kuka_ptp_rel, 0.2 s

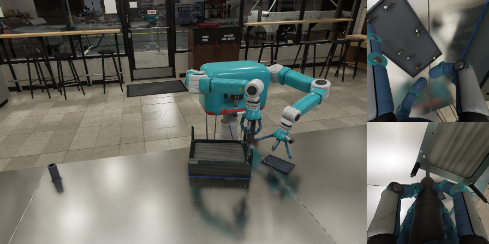R joints 101 32 -77 61 102 -94 -92, 563 -101 244, 0 2 -100, -79 61 1, 25, tips 0 -19 122, 19 0 122, 0 20 122, -19 0 122. L joints 82 41 -82 90 -85 60 18, 493 75 74, 2 -32 -95, 72 -66 24, 9, tips 0 11 111, 91 0 113, 0 -11 111, -96 0 109. Torso joints 389. Base. Camera 1484 -544 793, -89 12 -45, 15 99 -3

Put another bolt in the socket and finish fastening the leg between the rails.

R: PTP_REL {A1 0.00, A2 -0.06, A3 -0.01, A4 -0.12, A5 -0.01, A6 -0.01, A7 -0.06}
R: GRIP(10.2)
L: PTP_REL {A1 1.67, A2 -1.61, A3 -2.22, A4 -0.43, A5 -2.41, A6 1.55, A7 16.67}
L: GRIP(8.9)
